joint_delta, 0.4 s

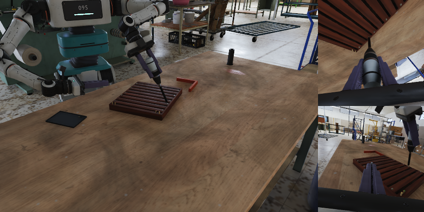R joints 40 42 -68 84 -28 50 -107, 440 -9 100, 0 99 -11, 100 0 0, 2. L joints 96 28 -103 96 -129 80 -108, 627 170 180, 62 23 -75, -5 96 26, 37. Torso joints 341. Base. Camera 1524 -322 559, -77 44 -47, 49 87 0

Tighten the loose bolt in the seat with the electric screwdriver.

R500500500500500500499498 L540497552537597552493464 B500500500
